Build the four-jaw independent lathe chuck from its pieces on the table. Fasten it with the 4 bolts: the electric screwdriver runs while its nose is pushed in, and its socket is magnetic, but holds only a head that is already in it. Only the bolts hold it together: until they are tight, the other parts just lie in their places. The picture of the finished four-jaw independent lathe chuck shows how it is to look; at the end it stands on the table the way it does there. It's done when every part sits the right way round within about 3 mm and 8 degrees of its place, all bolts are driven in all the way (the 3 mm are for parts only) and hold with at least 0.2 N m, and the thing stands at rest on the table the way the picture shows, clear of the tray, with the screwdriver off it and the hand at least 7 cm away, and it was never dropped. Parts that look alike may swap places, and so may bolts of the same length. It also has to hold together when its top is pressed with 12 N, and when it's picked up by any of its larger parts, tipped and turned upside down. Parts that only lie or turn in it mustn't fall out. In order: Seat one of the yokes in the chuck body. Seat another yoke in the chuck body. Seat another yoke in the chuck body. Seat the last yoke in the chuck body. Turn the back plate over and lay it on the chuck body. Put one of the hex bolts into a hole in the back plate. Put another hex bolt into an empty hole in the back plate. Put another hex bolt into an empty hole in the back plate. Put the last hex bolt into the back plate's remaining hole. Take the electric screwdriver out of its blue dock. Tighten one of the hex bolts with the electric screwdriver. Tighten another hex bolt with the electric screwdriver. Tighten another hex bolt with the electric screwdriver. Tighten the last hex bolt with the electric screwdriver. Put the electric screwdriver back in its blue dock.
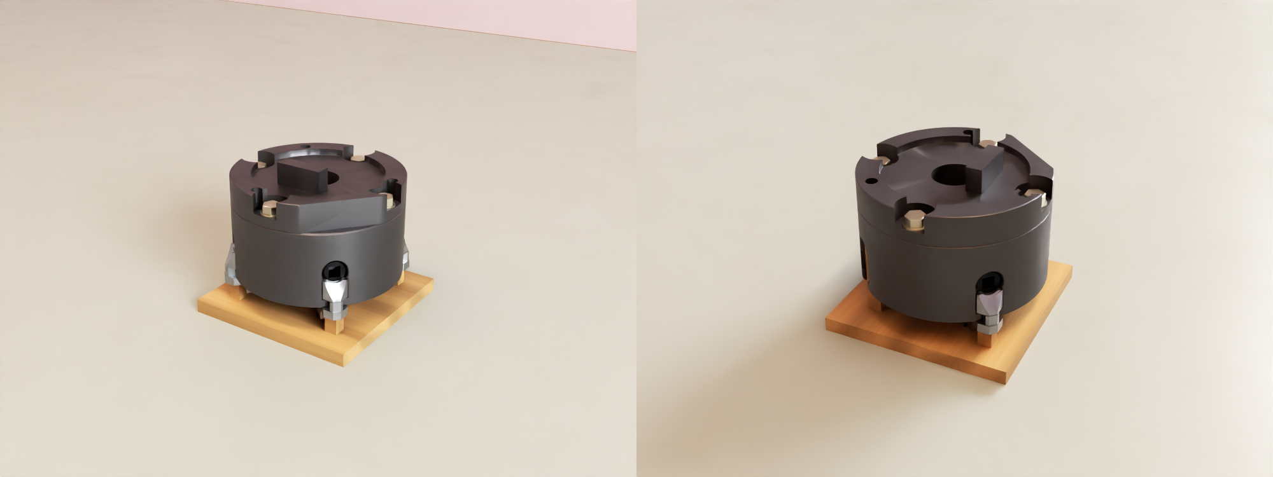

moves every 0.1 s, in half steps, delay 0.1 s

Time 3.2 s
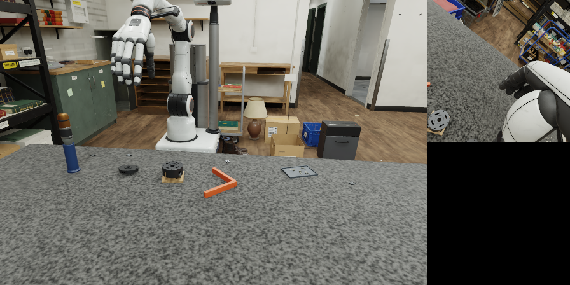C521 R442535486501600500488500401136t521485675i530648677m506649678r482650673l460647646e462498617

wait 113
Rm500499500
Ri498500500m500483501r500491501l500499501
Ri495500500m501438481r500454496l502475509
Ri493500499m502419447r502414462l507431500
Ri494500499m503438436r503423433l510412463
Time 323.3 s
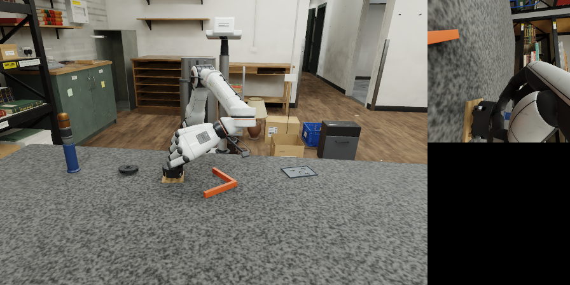C521 R466609473440569540438491422000t524551654i527580656m509564589r486561579l469559572e488545571

R496498502493504490500
R496498502494506494500t503514494
R496498500495506496500
R496500502495502496500
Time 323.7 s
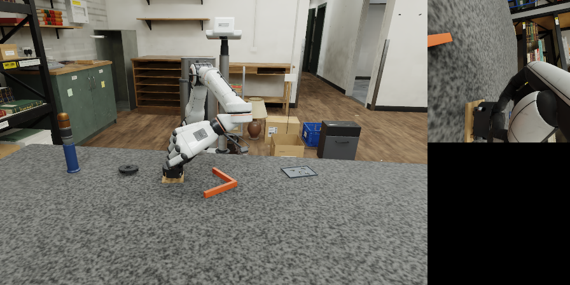C521 R466610473445574539434491425000t524551654i527580656m509564589r486561579l469559572e487544572

R497500504494498494500
R497498504493496490500
R497498506489498488500
R494500506484500483500
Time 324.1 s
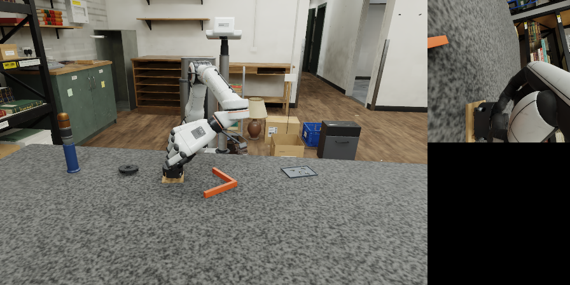C521 R466610474450579534435491425000t525551654i527580656m509564589r486561579l469559572e484542577

R493500504482500480500
R494500506487500484500
R494500506490500490500
R497500506
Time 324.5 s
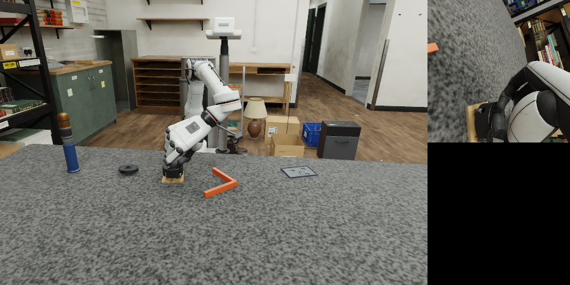C521 R465610474459588526434491425000t525551654i527580656m509564589r486561579l469559572e481539583

R497500506
R497500504501500502500
R496500502505500504500
R500498500507500510500
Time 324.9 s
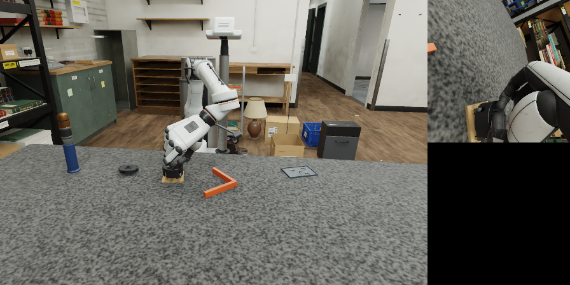C521 R465610474459587526434491425000t525551654i527580656m509564589r486561579l469559572e481539583

R502500499511500512500
R502500499507500510500
R500500500
R498500501
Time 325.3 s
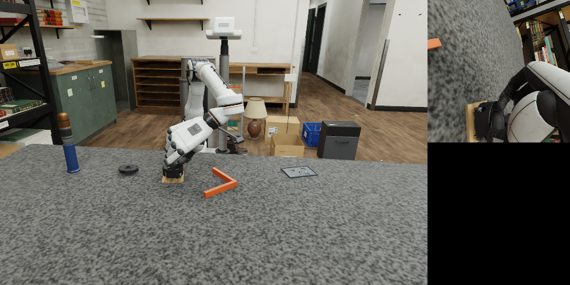C521 R465610474453583530435491425000t525551654i527580656m509564589r486561579l469559572e483540580

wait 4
Rt503512495i502489494
Rt501505498i500495498
Rt500499500i499500500
R499500503i500501500
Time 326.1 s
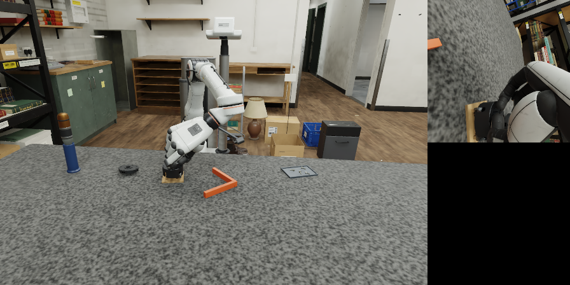C521 R465610474453583530435491425000t525551654i526581656m509564589r486561579l469559572e483540580

Ri501499499
Ri500500499
Rt500497500i500501499
hold
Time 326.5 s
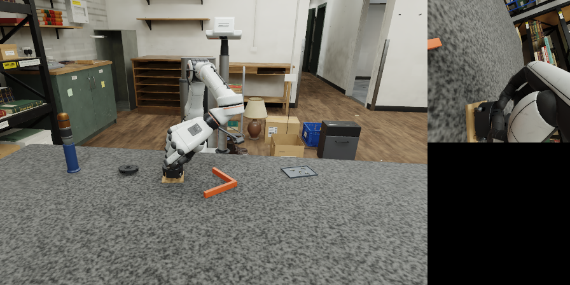C521 R465610474453583530435491425002t524550654i526583656m509564589r486561579l469559572e483540580

hold
Rt501496501i500502500
R497498504m500500501r500500501l500500501
Ri500503500m500499502r500499502
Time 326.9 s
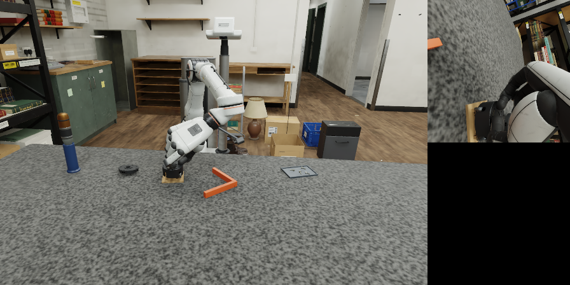C521 R465610474453583530435491425006t524547653i526584656m509564589r486561579l469559573e483540580

hold
R498498501m500500501
R500496500t501498501l500499500
R500490500
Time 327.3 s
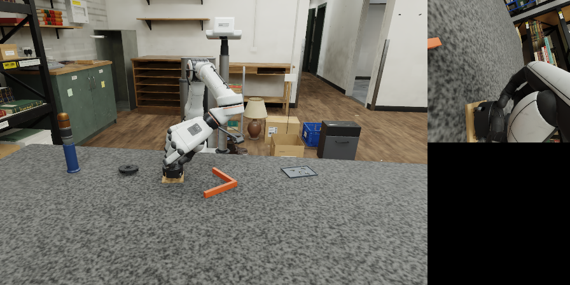C521 R465610474453583530435491425008t525546654i527587656m509563591r486560581l469559573e483540580

R498482501499500498500t500498501m500499502r500499502l500499502
R499476503496500493500t499501500i499501500m500499507r500498507l501498506
R499472503492500489500t499501500i499501501m500500508r500497509l501497508
R499472503491500487500m500500509r500499508l501498507
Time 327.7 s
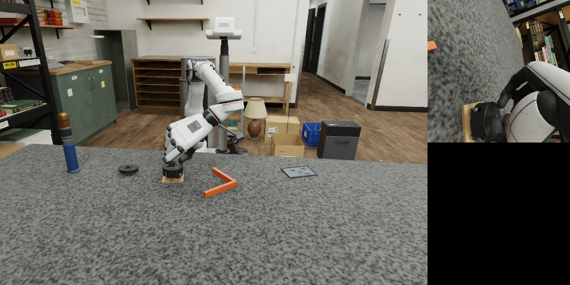C521 R466607474456585529434492425009t525544655i526587656m509563596r486558585l469557577e482539582

R499476503490498485500i499501500m500499507r500499506l500499505
R501482502491498487500m500500503l500500503
R499486503493500490500m500500503
R499492503495500496500m500500502r500500501
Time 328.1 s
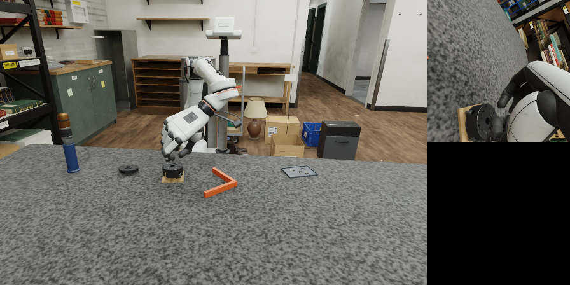C521 R466603474464590523434493425009t525545655i525588656m509562603r486557593l470555584e480538586

hold
hold
hold
hold
hold
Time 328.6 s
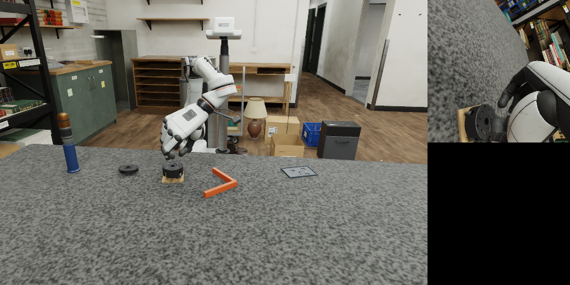C521 R466602474465591522434493425009t525545655i525589656m509562605r486557594l470555584e479537588

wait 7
R498498501500498500500
R499498503500494500500
R499498503499488498500i500499500
R499498503499482498500
R500498504500476500500
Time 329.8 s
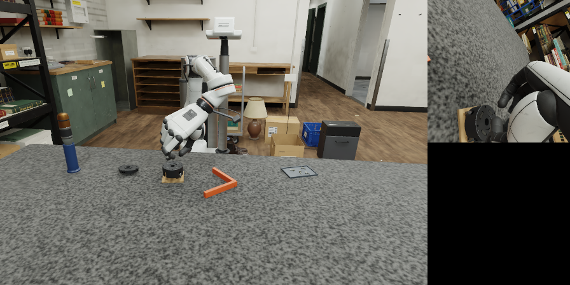C521 R466602473464591519441493420009t525545655i525588656m509562605r486557594l470555584e478536591

R501498506500474500500
R500498504499472498500
R502498504499472498500
R502496504497474499500
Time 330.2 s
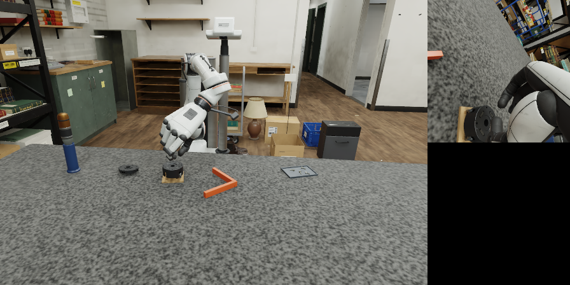C521 R467602474461591512459494409009t525545655i525588656m509562605r486557594l470555584e476535599

R500496504497478499500
R497498504499484498500
R498500501499490498500
R498498501
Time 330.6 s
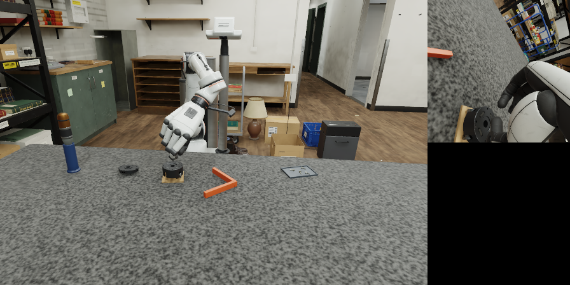C521 R467602473460591506471493405009t525545655i525588656m509562605r486557594l470555584e474534604

hold
hold
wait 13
R500498500500504500500
R500498500500510500500
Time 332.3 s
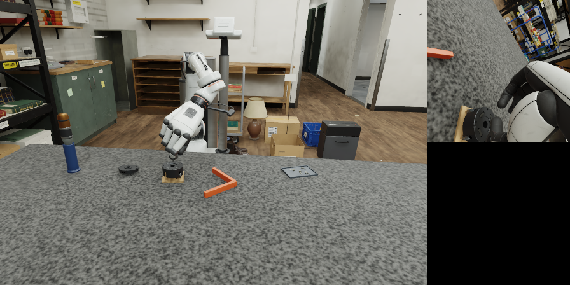C521 R467602473460591506470493405009t525545655i525588656m509562605r486557594l470555584e474534603

R500498500500518500500
R497498499500524500500
R496498497500528500500
R497500499500532500500
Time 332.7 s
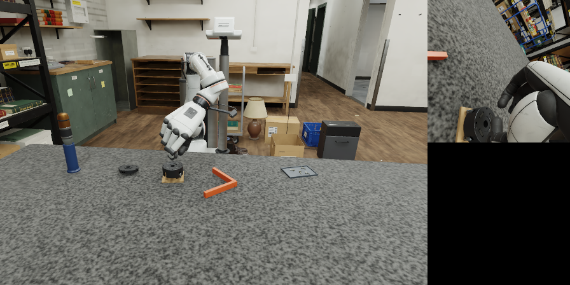C521 R467601473462592511457493410009t525545655i525588656m509562605r486557594l470555584e476535598

R499500498501534502500
R499500498503534501500
R498500501503534501500
R496500502501532502500
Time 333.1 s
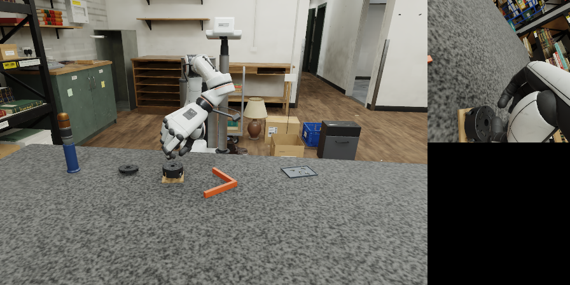C521 R467602474466592521435493424009t525545655i525588656m509562605r486557594l470555584e479537587

R496500500501532502500
R496500500503534501500
R496500500503534501500
R497498499500530500500i500501500
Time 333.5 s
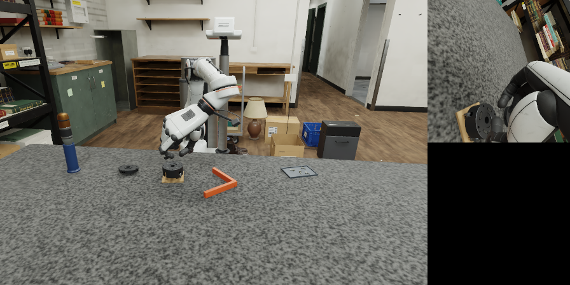C521 R466602474472592529419493442009t525545655i525588656m509562605r486557594l470555584e482541577

R496498497500526500500i500501500
R496498500503522501500i500500501
R496500502503516501500i500499500
hold
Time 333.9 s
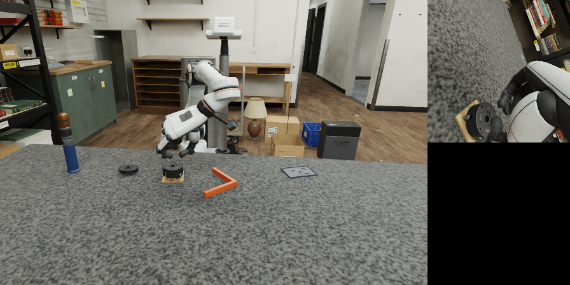C521 R466602474478592533409493458009t525545655i525589657m509562605r486557594l470555584e483545571

hold
hold
R498500501
R498500501500502500500
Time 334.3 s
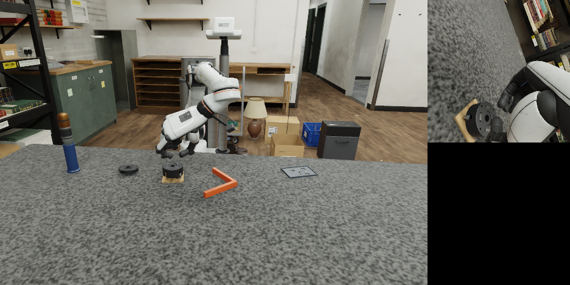C521 R466602474478591534409493460009t525545655i525588657m509562605r486557594l470555584e483545570

hold
hold
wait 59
Rt500499502i499502503
Rt500491510i497514514
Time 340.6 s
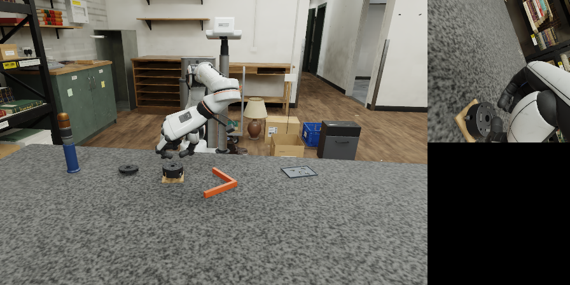C521 R466602474478591534408493461009t525545655i525589657m509562605r486557594l470555584e483545570

Rt499469521i496536521
Rt498451519i495550515
Rt498454510i500541505
Rt498471501
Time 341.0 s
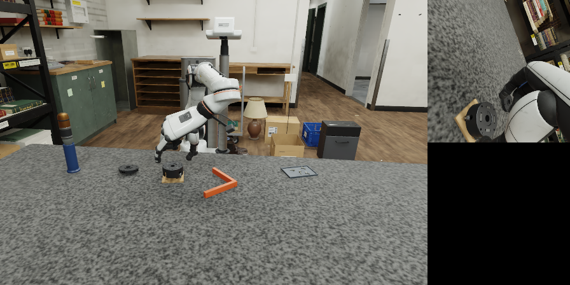C521 R466602474478591534408493461082t523498677i519641678m509562605r486557594l470555584e483545570

Ri502508498
Rt499494498
Rt500497499
hold
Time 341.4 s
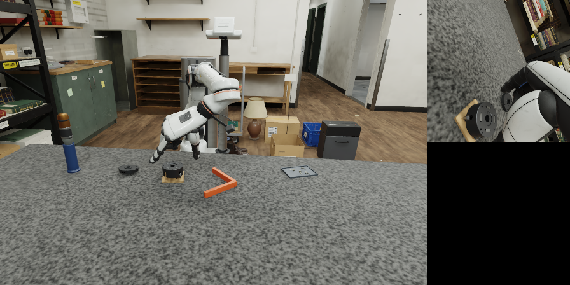C521 R466602474478591534408493461097t521485675i521644678m509562605r486557594l470555584e483545570

hold
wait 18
R499496503500498500500t500502501i500502500
R504492503502492499500
R511486503502486499500t500508502i500497501
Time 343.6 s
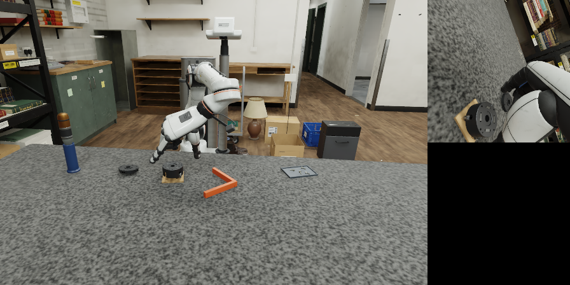C521 R466601474478591534409493458097t522485676i522645677m509562605r486557594l470555584e483545570

R522478504504476498500t500506501i500495501
R531474506505466497500t500509501i500491501
R539466509505456497500t500510500i500489500
R543466513505450497500i500489500
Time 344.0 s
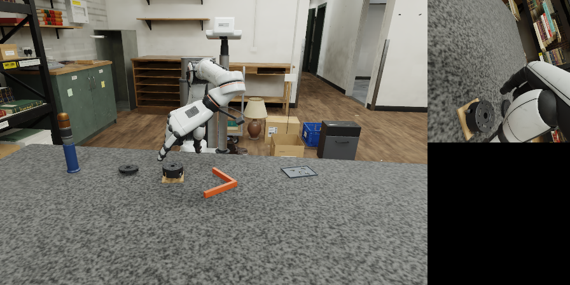C521 R472596475471590532422497438082t522496678i522635678m509562605r486557594l470555584e484541577

R548466513505446497500i500491500
R546470514504448495500t500503498i500496500
R547472516504448495500i500497500
R547476516503448496500t500505500i500498500
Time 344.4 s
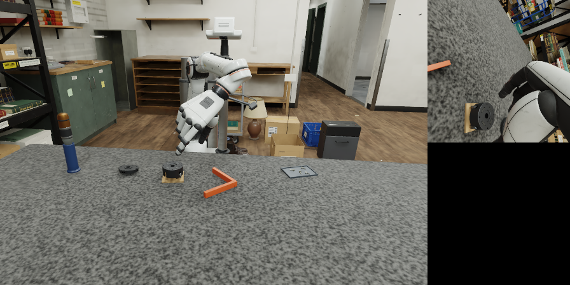C521 R481591476462589524448501414071t522502677i522627678m509562605r486557594l470555584e482538587

R546478514503448496500t500501500i500501500
R546478514503448496500t500507500i500495500m500500499r500500499l500500499
R547478516501448497500t500512500i500489500m500499495r500500496l500500496
R548478518499448498500t500517500i501483500l501501496
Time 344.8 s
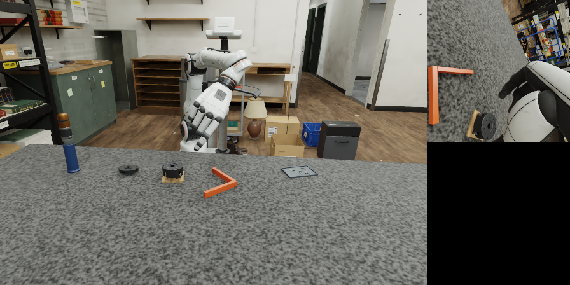C521 R493586478455589508491504401061t522510677i522621678m509562604r486557592l470556583e478534601

R549480519497450499500t499498500i499504500m500500502r500500502l500500502
R549482519497448499500i499510500r500500503l500500503
R550482521496448500500r500500503
R547480520496448500500l500500501
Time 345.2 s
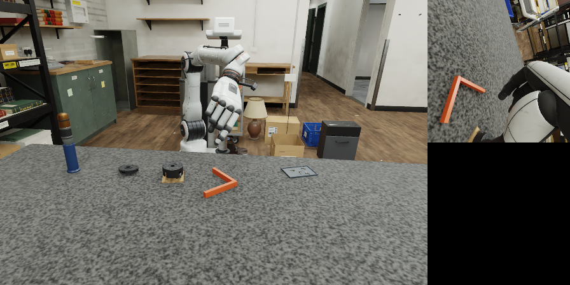C521 R504582481453588489529503404063t521509677i521625678m509562605r486557593l470556584e473534611

R548480522494448501500
R548482522491448500500
R549482524488448502500
R546484523486452503500
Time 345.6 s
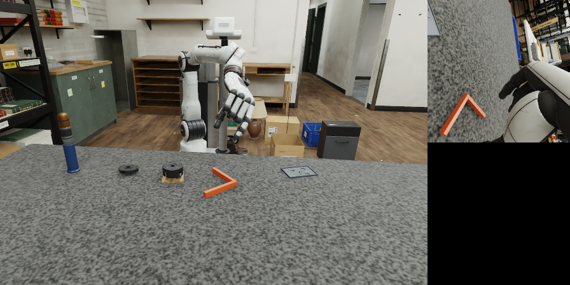C521 R516577485459584465564499423064t521508677i521625678m509562605r486557594l470556585e468534621

R545488521488458502500
R540490520489464501500
R525494514492474502500
R514496509496484500500
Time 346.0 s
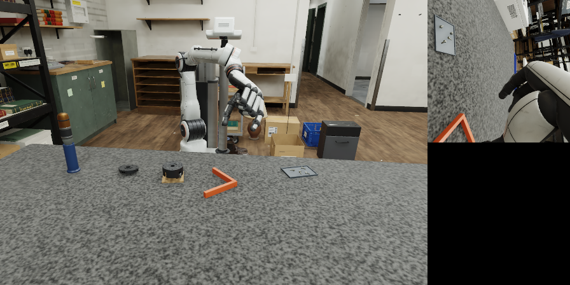C521 R524575488467580449581496441064t521508677i521625678m509562605r486557594l470556585e465535626

R506498503497492499500
hold
hold
hold
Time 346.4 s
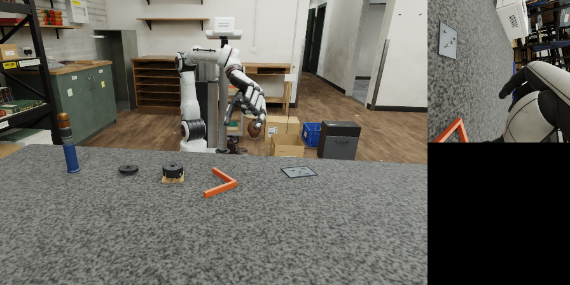C521 R526575489470579446584495446064t521508677i521625678m509562605r486557594l470556585e464535627

hold
B500498500
B500492500
B500483500
B500474500
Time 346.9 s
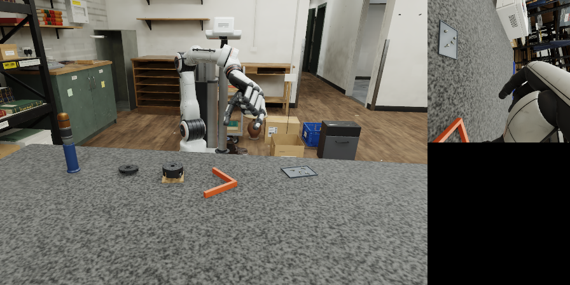C521 R524575489470579446584495446064t521508677i521625678m509562605r486557594l470556585e460535628

B500465500
B500457500
B500451500
B500445500
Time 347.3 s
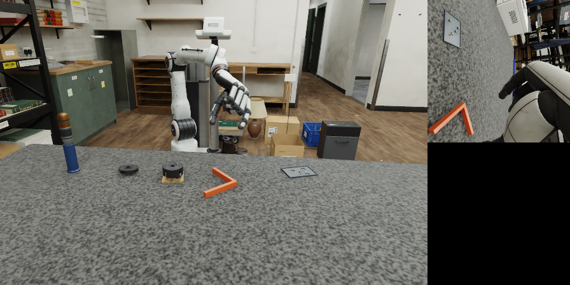C521 R508575490470579446584495446064t521508677i521625678m509562605r486557594l470556585e442535630

B501441499
B501435499
B500432500
B500432500
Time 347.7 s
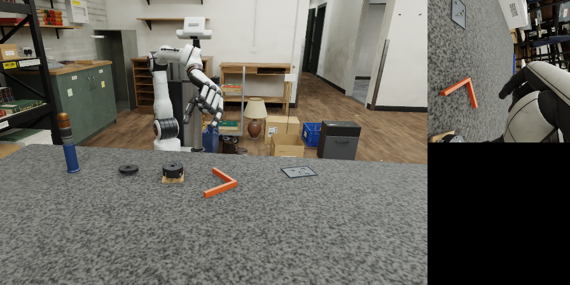C521 R481575493470579446584495445064t521508677i521625678m509562605r486557594l470556585e415535632

B500431500
B500431500
B500433500
B500436500
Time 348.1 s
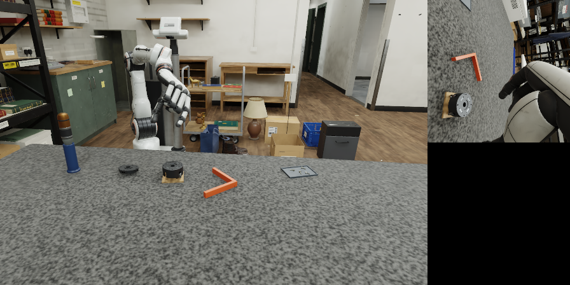C521 R451575496470579446584495445064t521508677i521625678m509562605r486557594l470556585e385535636

B500440500
B501445500
B501451500
B500458499
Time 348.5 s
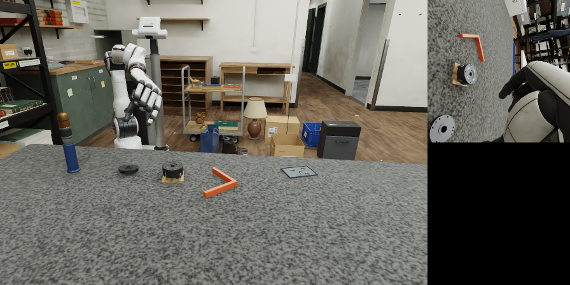C521 R425575499470579446584495446064t521508677i521625678m509562605r486557594l470556585e361535638

B500466499
B500474500
B500482500
B500491500
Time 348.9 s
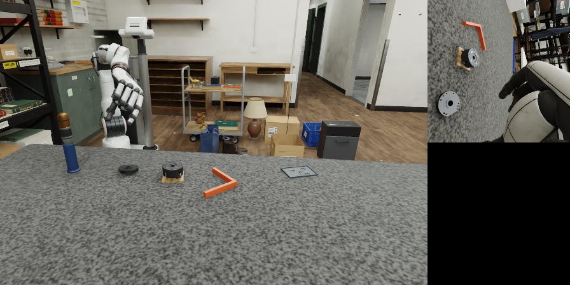C521 R412575500470579446584495445064t521508677i521625678m509562605r486557594l470556585e349535639

hold
hold
hold
hold
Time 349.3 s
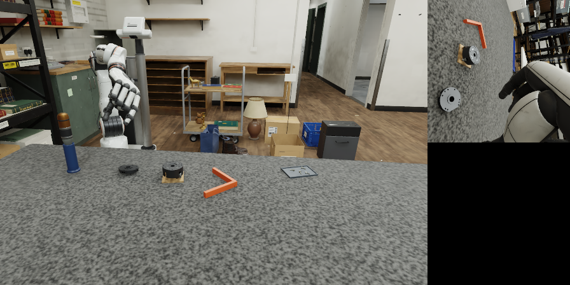C521 R410575500470579446584495445064t521508677i521625678m509562605r486557594l470556585e348535639

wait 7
R500500500
R502510495
R504522486501500502500
R509540475
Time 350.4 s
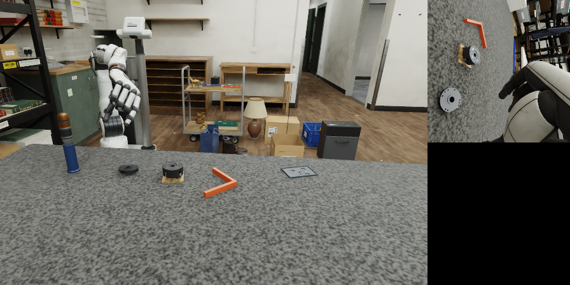C521 R411577499469579447584495445064t521508677i521625678m509562605r486557594l470556585e349535638

R515556465501500502500
R522576456
R527584452
R526582455
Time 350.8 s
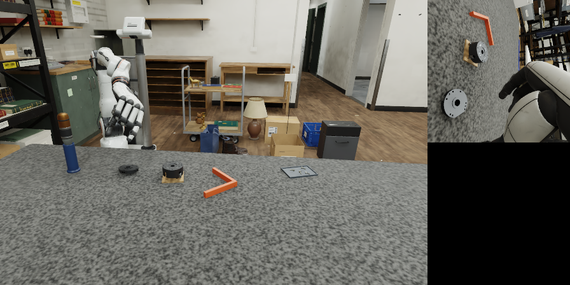C521 R415590491468579448583497445064t521508677i521625678m509562605r486557594l470556585e353534632

R521568462496498497500
R515548474
R511530483498498496500
R505514493
